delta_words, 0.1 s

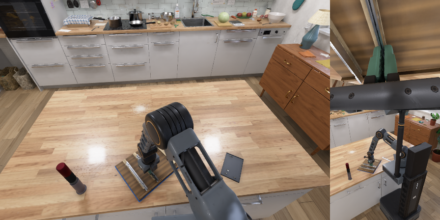R -79 794 404, -1 100 -1, 75 1 66, 4. Base. Camera 829, 0 68 73, 100 0 0

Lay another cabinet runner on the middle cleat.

R down 1 tipaway 0 close 4 B500500500
